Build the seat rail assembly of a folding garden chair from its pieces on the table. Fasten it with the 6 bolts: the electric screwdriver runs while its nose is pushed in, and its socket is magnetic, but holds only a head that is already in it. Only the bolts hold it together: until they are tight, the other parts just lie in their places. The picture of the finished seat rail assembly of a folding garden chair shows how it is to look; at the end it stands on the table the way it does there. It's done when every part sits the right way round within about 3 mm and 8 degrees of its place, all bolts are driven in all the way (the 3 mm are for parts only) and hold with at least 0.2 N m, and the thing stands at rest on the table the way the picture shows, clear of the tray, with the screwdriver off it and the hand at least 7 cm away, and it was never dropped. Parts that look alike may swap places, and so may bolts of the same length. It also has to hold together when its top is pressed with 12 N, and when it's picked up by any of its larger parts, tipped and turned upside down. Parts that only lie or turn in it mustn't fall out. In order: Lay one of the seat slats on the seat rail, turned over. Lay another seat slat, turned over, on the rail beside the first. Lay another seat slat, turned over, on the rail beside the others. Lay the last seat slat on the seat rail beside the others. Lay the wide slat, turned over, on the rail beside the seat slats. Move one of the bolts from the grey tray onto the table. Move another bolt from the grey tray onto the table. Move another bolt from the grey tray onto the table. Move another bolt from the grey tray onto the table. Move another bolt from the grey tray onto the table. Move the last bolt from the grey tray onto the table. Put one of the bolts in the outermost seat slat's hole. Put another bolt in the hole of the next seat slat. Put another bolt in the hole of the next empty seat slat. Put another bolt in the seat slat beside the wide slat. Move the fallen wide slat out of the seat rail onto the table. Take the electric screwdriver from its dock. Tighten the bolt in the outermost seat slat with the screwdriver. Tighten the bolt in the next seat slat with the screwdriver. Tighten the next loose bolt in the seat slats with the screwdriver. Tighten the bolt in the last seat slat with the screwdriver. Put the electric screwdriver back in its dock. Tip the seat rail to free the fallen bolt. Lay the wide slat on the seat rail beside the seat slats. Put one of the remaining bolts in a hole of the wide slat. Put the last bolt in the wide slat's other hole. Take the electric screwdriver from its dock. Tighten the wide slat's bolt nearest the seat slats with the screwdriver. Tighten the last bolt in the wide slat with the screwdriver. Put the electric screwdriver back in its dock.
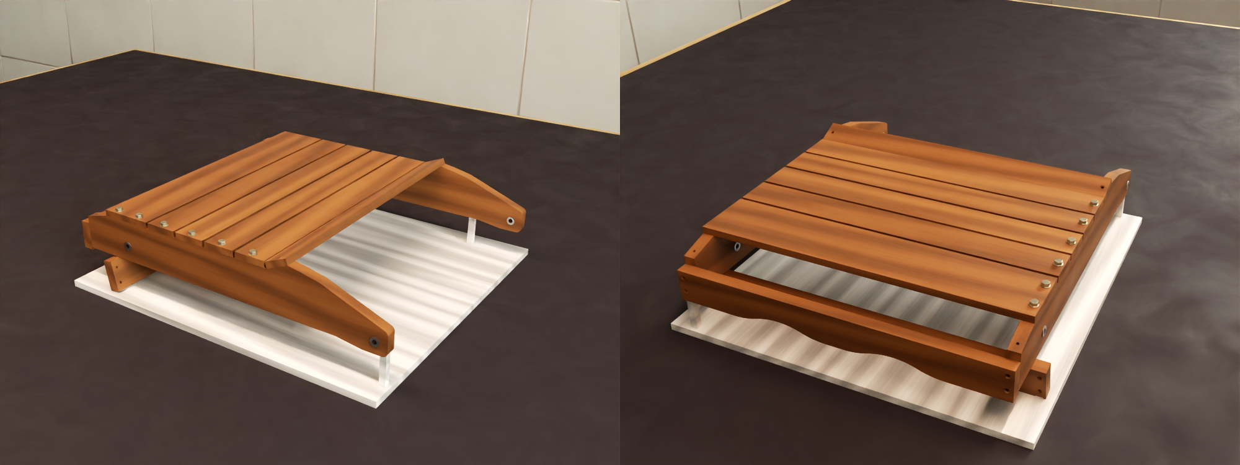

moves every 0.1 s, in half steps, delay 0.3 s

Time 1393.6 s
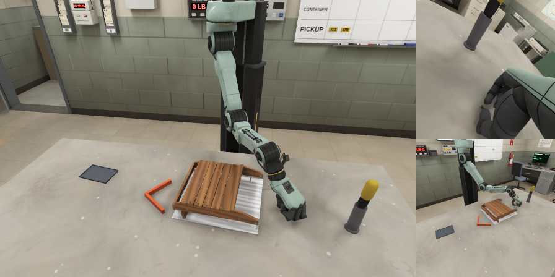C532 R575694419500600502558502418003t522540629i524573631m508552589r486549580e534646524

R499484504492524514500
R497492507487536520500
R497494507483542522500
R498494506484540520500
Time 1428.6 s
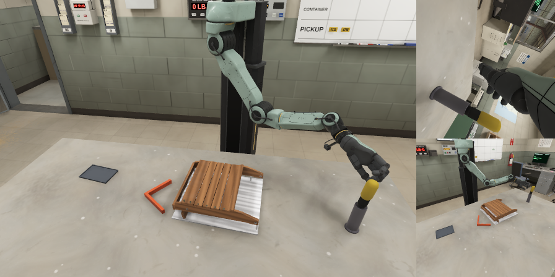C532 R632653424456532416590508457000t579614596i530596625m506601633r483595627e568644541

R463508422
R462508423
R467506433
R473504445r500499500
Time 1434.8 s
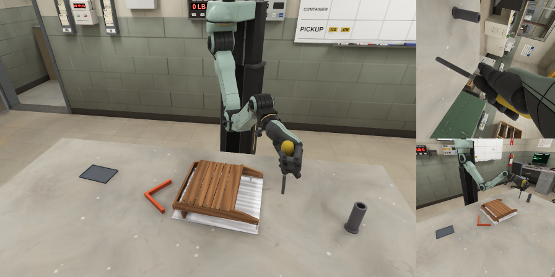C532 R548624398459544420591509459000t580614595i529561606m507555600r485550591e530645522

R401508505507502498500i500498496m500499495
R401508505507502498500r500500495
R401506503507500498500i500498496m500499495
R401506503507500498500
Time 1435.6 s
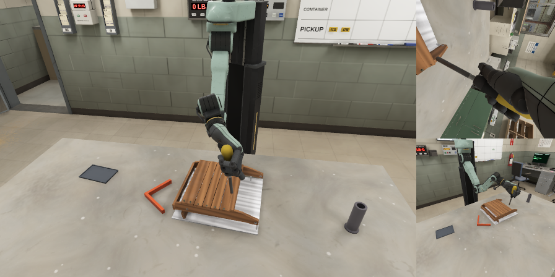C532 R504629399460552424591511460000t580615595i529558604m507553598r485547589e508645521

R421504506506500499500i500498496m500499495
R442504505504500498500
R463502501504500498500i500498496m500499495r500501495
R482498501
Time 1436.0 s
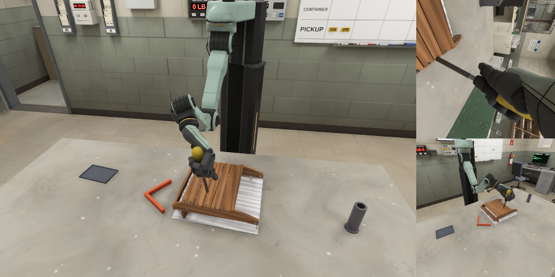C532 R485631400461555426591511460000t580615595i528557603m507551597r485546588e497642520

Ri500498496m500499495r500501495
hold
Ri500498496m500500495r499501495
Rm500500494
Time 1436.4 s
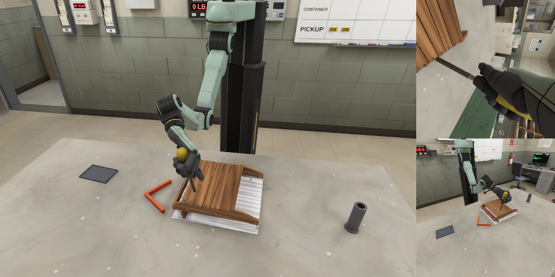C532 R473632401462557428591511460000t580615595i528556602m507550596r485545587e492640519

Ri500498496r499501495
hold
Ri500498496m500500494r500501495
hold
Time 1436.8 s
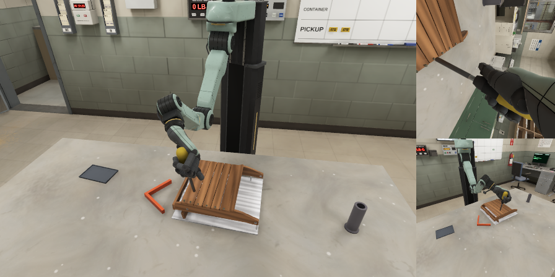C532 R473632401461557428591511460000t580615595i528555601m507549596r485544586e492640519

Ri500498496r500501495
Rm499500494
Ri500498496r499501495
hold
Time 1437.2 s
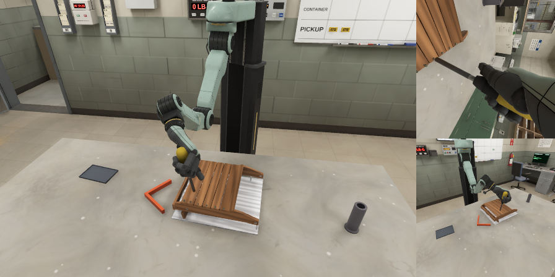C532 R473632401461557428591511460000t579615595i528553600m507548594r485543585e492640519

Ri500498496m500500494r499501495
Rr500501495
Ri500498496
Ri500499495m500500494r500502495
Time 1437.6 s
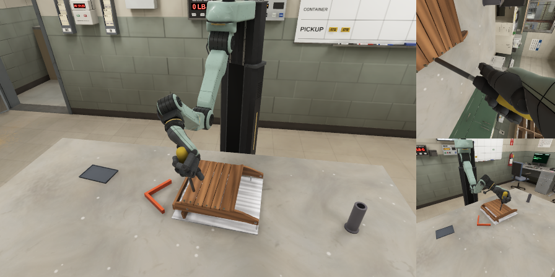C532 R473632401461557428591511460000t579615595i528552600m507547594r485542584e492640519

Ri500499495r499502494
hold
Ri500499496m500500494r499502495
Rr500502495
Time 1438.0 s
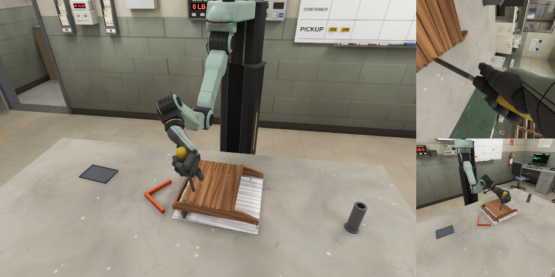C532 R473632401461557428591511460000t579615595i528551599m507546593r486541583e492640519

Ri500499496
Ri500499496m499501494r499502495
Rr499502495
Ri500499496m500501494
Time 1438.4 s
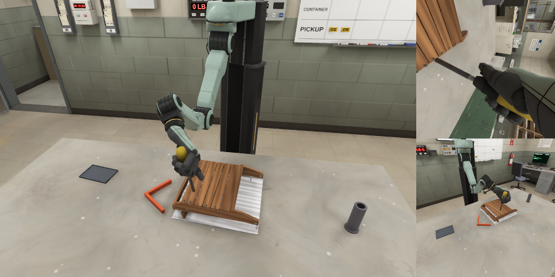C532 R473632401461557428591511460000t579615595i528550598m507545592r485541582e492640519

Rr500502494
Ri500499496m500501494
Ri500499496
Ri500499496m499501494
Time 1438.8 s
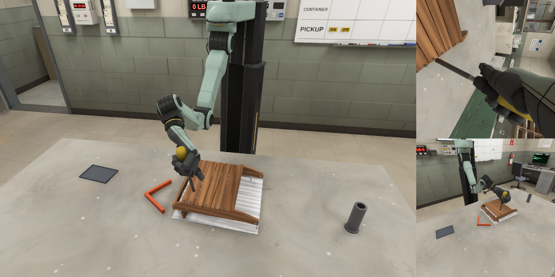C532 R473632401461557428591511460000t579615595i528549597m507544591r485540581e492640519

Ri500499496r499502495
Rm500501494
Ri500499496m500501494r499502495
Rr499502495
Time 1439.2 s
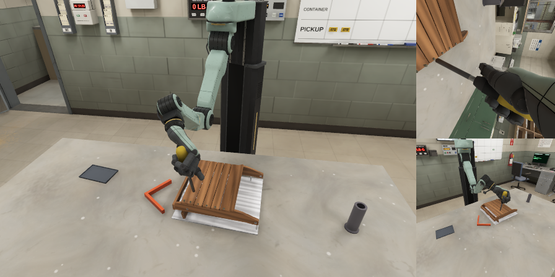C532 R473632401461557428591511460000t578616595i528549596m507544590r486539580e492640519

Ri500499496m500501494r500502495
Rr500502495
Ri500499496r500502495
Rm500501494r499502495
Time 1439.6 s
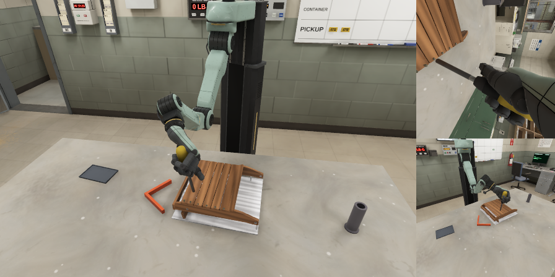C532 R473632401461557428591511460000t578616595i528548595m507543589r485538579e492640519

R502500504496500502500i500499496r499502495
R502504507489500507500r499502495
R503506512481500511500i500499496m499501494r499502495
R503508515475500516500
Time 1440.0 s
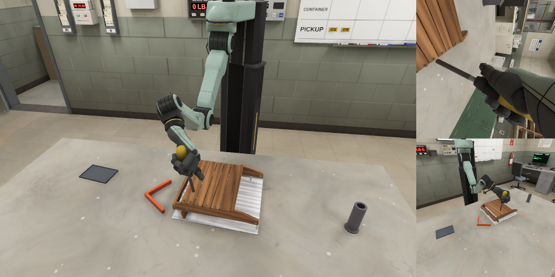C532 R473632401461557428591511460000t578616595i528547593m507542588r486538577e492640519

R504508514476500514500r500502495
R504506508484500510500i501499496m500501494
R502502504492500507500r500503495
R500500503r499503495
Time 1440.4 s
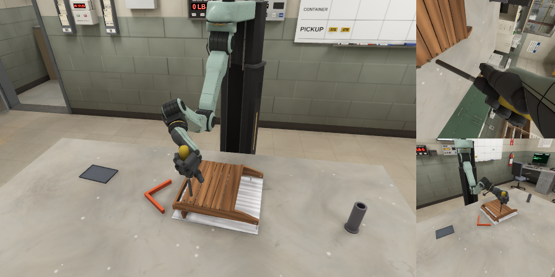C532 R474633402458546422590513459000t578616595i528546592m507541587r485537576e495647527

Ri500499496m500501494r499503495
R499498502500500500500
Rr499503495
Ri500499496
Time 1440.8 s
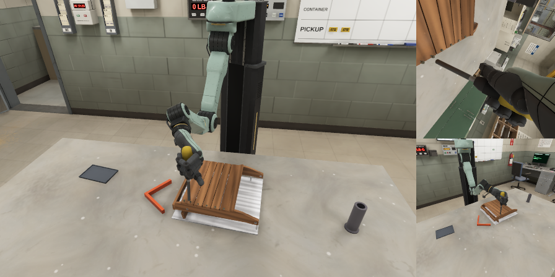C532 R474634404455534418589515458000t578616595i529545591m507541586r486537576e497651531

Rm500501494r499503495
hold
Ri500499496r499503495
Rm499501494
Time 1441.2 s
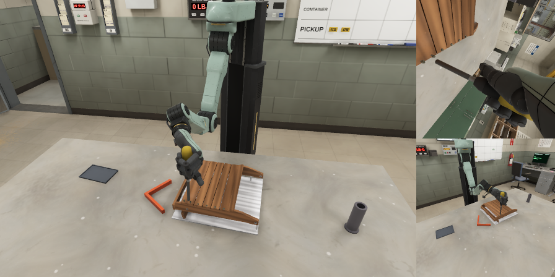C532 R474633404455534417589515458000t578616595i528544590m507540586r485536575e497651532

Ri500499496r499503495
hold
Ri500499496
Rr500503495
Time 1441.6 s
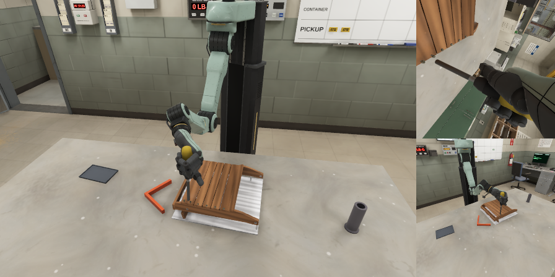C532 R474633404455534417589515458000t578616595i528544590m507540585r485536575e497651532

Ri500499496
hold
Ri500499496m500501494
hold
Ri500499496
Rr499503494
Ri500499496
hold
Ri500499496m500502494
hold
hold
Ri500500496
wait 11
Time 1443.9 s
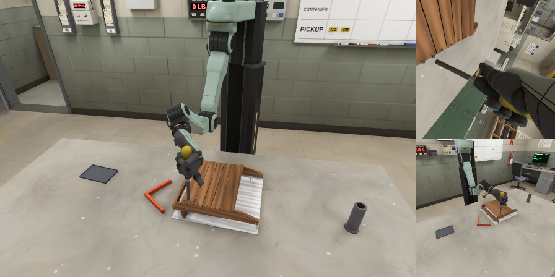C532 R474633404455534417589515458000t579615595i528542587m507539585r486536574e497651532

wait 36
R503502500
R506506502
R507508503
R507508503
R505506504i500499496
hold
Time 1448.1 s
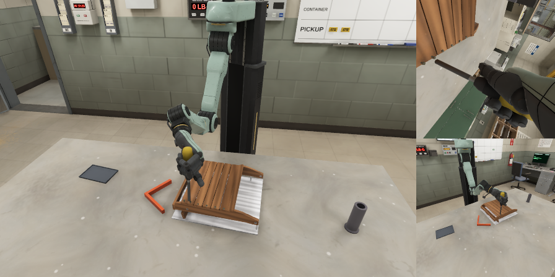C532 R475635404455534417589515458000t579615595i528542587m507539585r486536574e498652532

hold
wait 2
R500500500i500500496
R500504500
R500508500
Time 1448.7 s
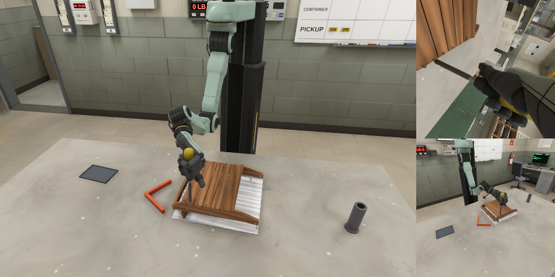C532 R475636404455534417589515458000t579615595i528541586m507539585r486535574e498652533

R502508501
R500510500m500502494
hold
hold
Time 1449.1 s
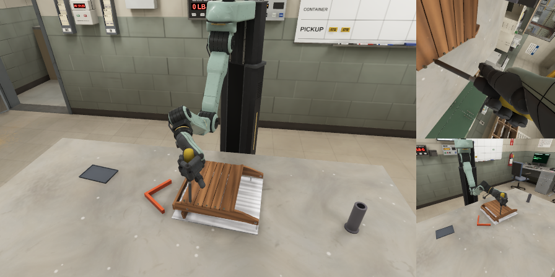C532 R475636404455534417589515458000t579615595i528541586m507539585r485535574e498653533

R500508500
hold
hold
hold
